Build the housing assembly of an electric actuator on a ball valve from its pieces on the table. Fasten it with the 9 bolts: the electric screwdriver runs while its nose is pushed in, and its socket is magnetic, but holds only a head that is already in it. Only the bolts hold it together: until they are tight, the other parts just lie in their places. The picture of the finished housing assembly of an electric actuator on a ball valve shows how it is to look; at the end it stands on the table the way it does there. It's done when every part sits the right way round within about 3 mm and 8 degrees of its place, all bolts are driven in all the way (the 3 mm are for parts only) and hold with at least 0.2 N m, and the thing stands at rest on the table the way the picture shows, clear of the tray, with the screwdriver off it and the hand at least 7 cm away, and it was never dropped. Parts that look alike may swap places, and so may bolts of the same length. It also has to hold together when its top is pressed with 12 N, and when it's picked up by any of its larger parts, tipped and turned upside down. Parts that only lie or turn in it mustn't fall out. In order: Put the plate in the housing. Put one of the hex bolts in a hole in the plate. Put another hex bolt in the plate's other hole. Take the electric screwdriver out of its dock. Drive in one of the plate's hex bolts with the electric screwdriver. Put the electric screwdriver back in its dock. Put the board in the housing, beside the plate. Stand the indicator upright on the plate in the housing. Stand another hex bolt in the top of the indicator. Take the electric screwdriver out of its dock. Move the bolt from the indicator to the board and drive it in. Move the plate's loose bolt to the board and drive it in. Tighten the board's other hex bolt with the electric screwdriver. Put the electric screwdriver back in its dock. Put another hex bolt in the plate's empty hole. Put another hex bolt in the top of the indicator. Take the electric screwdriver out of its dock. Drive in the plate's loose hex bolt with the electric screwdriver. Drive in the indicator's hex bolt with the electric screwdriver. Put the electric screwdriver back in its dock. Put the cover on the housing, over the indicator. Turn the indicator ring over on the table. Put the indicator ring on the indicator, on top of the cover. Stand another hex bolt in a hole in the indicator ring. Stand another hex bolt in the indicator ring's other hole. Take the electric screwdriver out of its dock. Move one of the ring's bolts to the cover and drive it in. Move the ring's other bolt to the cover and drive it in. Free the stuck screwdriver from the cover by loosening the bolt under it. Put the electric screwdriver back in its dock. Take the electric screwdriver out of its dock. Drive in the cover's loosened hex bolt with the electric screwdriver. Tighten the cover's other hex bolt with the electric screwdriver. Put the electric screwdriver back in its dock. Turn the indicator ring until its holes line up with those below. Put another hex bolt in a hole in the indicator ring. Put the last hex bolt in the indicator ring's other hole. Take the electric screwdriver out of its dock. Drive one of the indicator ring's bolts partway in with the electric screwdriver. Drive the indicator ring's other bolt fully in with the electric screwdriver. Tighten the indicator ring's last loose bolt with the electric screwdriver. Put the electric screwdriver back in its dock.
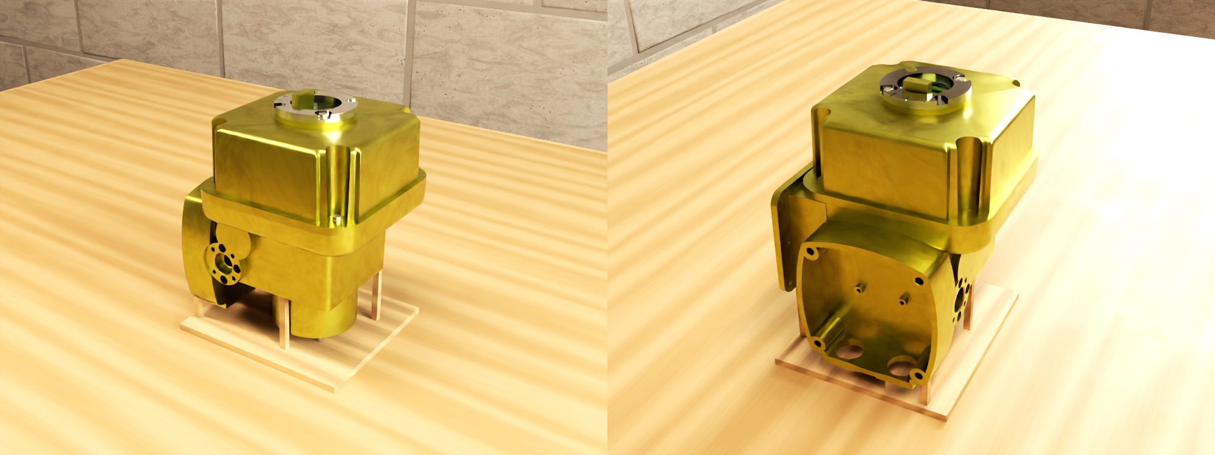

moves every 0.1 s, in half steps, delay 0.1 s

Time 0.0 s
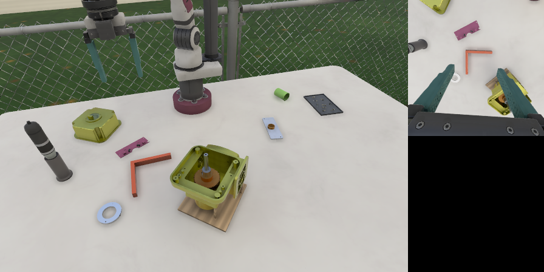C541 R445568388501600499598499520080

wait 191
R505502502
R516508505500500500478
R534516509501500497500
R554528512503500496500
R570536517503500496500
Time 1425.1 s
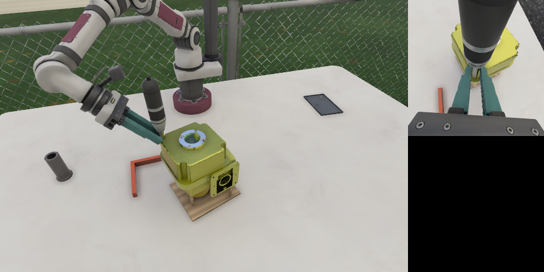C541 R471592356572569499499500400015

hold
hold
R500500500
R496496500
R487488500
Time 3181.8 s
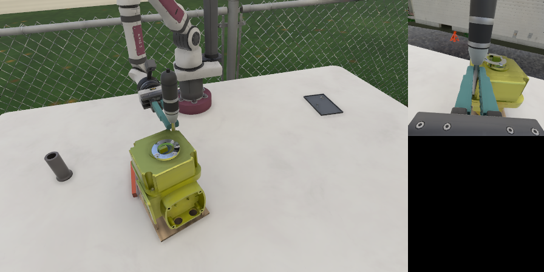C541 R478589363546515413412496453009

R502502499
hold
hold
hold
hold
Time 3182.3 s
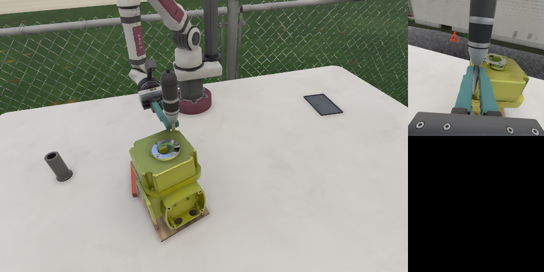C541 R478589363546515412412496453009

hold
hold
hold
hold
hold
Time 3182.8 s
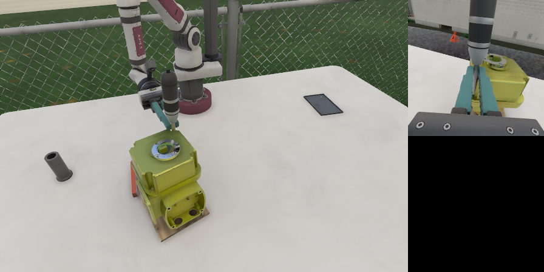C541 R478589363546514412412496453009

hold
R500502500
hold
hold
R500504500501500502515
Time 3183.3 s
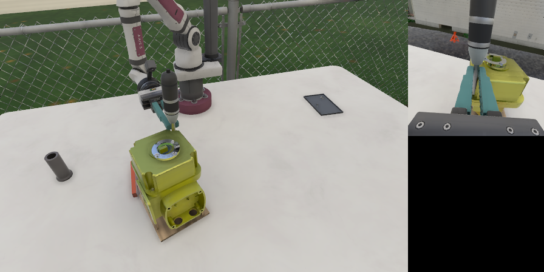C541 R478589363546515412412496453009

R500504500501500502504
hold
R501500497
R503498496
R503498494
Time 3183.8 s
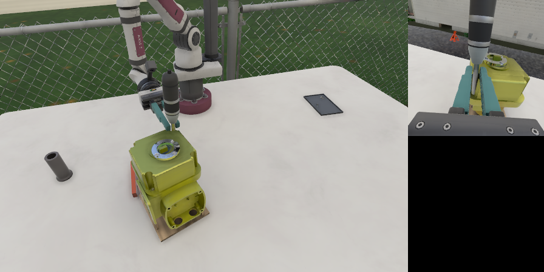C541 R478590363546515413412496453013

R503500494
R503500494
R503500494
R503500494
R502500495
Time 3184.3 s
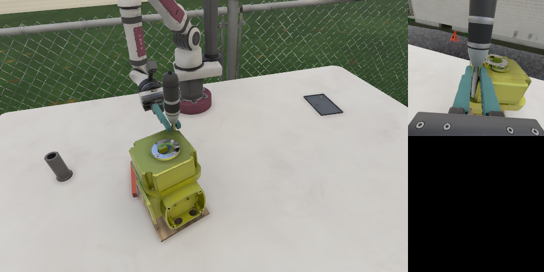C541 R479590361546515413412496453013

hold
hold
hold
R500500500500500500486
hold
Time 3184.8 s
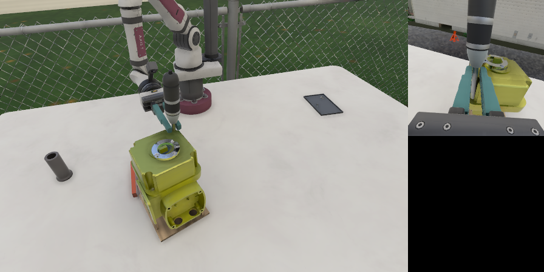C541 R479590361546515413412496453014

hold
R500500500
hold
hold
hold
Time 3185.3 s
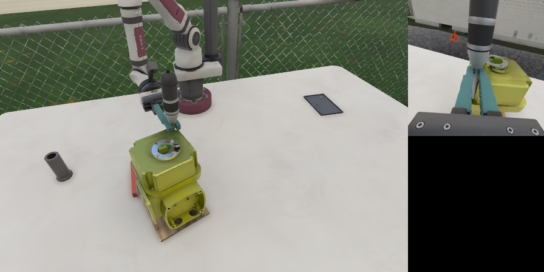C541 R479590361546515413412496453010

hold
hold
hold
hold
hold
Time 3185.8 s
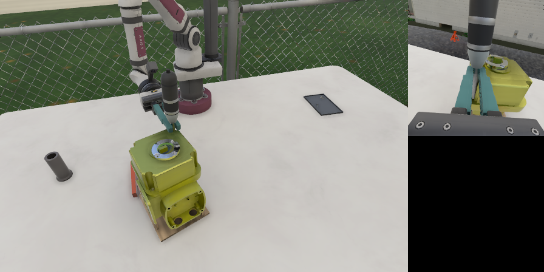C541 R479590361547515413412496452009

hold
hold
hold
hold
hold
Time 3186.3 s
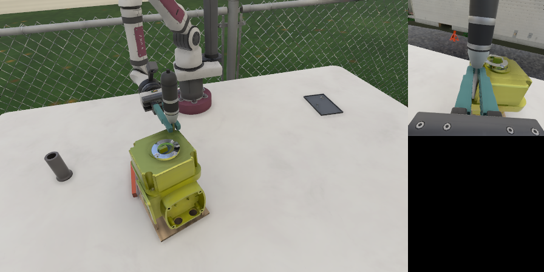C541 R479590361546516413412496453009

hold
hold
hold
hold
hold
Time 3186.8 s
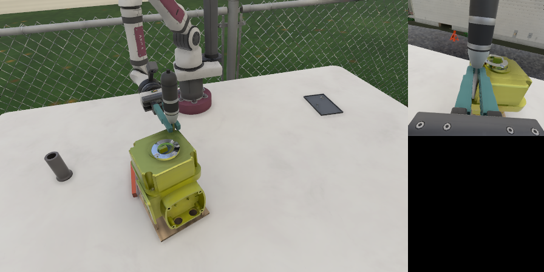C541 R479590361546516413412496453009

hold
hold
hold
hold
hold
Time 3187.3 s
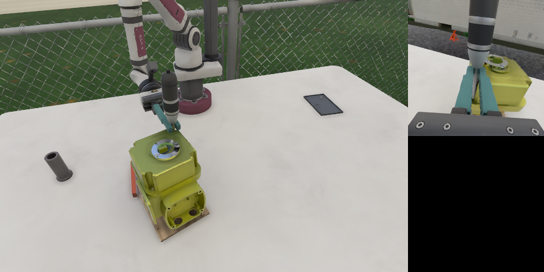C541 R479590361546515412412495453009

hold
hold
hold
hold
hold
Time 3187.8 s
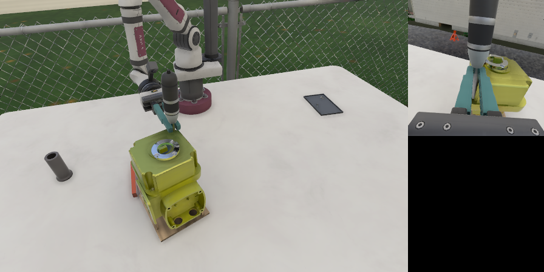C541 R479590361546516413412496453009

hold
hold
hold
hold
hold
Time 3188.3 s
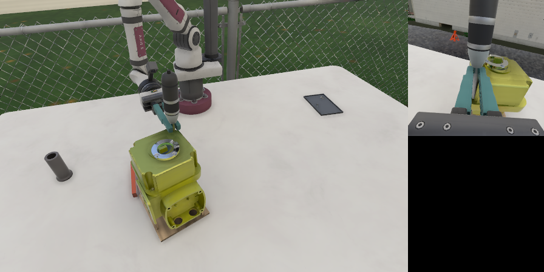C541 R479590361546516413412496453009

hold
hold
hold
hold
hold
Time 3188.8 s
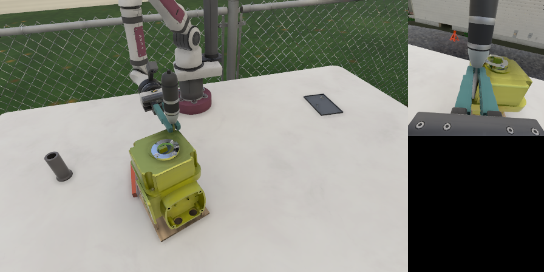C541 R479590361546516413412496453009

hold
hold
hold
hold
hold
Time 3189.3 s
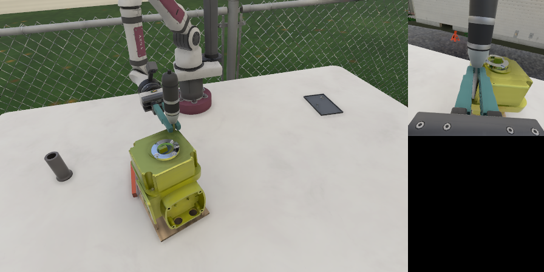C541 R479590361546515413412496452009

hold
hold
hold
hold
hold
